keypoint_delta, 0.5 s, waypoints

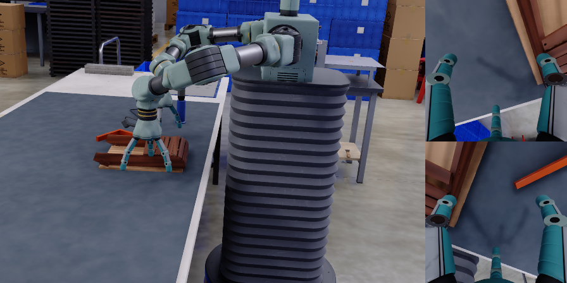R -177 589 1833, -1 100 0, 1 0 100, 142, tips 0 -83 146, 71 41 146, -71 41 147. L -180 588 1452, 1 100 0, 1 0 100, 142, tips 0 84 146, 71 -41 147, -71 -41 146. Base. Camera 652, 2 33 94, 100 -5 0

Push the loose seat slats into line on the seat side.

R500499506t500500500i500500500m500500500 L499500495t500499501i500500500m500500500 B500500500
